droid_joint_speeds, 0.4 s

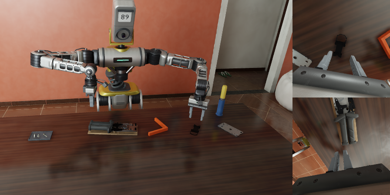R joints 108 61 -108 138 94 -83 -4, 296 -202 148, 0 -1 -100, 98 -19 0, 13. L joints 74 71 -79 95 85 -86 -11, 433 397 92, -1 -1 -100, -57 -82 1, 56. Torso joints 356. Base. Camera 1597 -203 823, -87 22 -44, 22 98 5

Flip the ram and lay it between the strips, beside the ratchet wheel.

[0.00, 0.00, 0.00, 0.00, 0.00, 0.00, 0.00, 0.88, -0.14, -0.01, -0.04, -0.11, -0.05, 0.20, -0.15, 0.49, 0.000, 0.000, 0.000, 0.000]
